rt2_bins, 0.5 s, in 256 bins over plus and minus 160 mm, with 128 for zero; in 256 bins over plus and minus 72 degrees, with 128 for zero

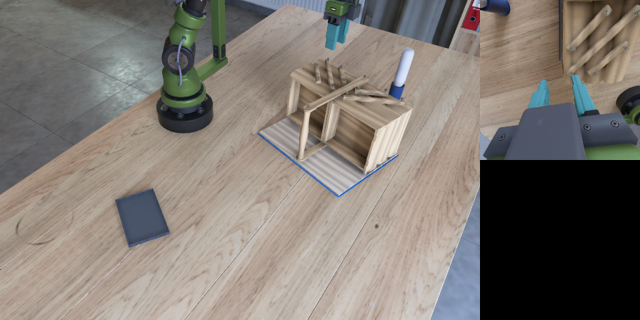R 327 285 988, -1 0 -100, -10 -99 0, 40. Camera 708 -728 1533, -41 59 -69, 82 57 1

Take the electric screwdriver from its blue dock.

0 130 139 129 128 128 164 125
